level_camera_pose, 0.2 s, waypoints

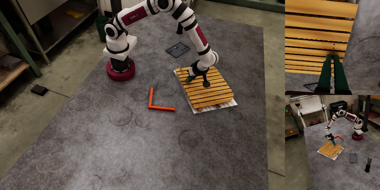R 251 691 633, -8 93 37, -98 0 -22, 6. Camera 745, 0 79 61, 100 0 0
R563673408492593537402500478006

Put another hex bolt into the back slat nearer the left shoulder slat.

R563673408492593537402500478005
